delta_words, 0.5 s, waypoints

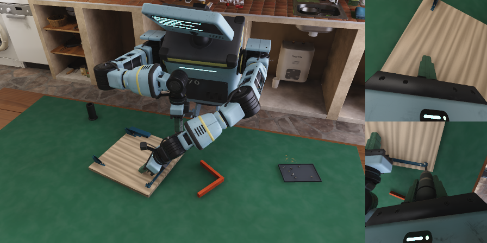R -27 731 936, -1 100 0, 10 0 99, 35. L -176 859 810, -65 74 19, 28 0 96, 0. Base. Camera 889, -1 60 80, 100 1 0

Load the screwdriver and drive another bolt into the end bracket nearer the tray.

R away 2 close 10 L down 4 tipaway 0 open 1
